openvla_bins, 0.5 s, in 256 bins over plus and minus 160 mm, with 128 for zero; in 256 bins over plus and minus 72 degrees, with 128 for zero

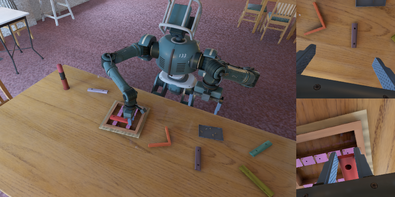R -101 135 1154, -3 73 68, -27 65 -71, 31. L 251 40 879, -3 74 67, 90 31 -30, 110. Base. Camera 1718, 3 -74 -67

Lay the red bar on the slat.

129 134 133 128 128 128 1 128 128 128 128 128 128 255 128 128 128
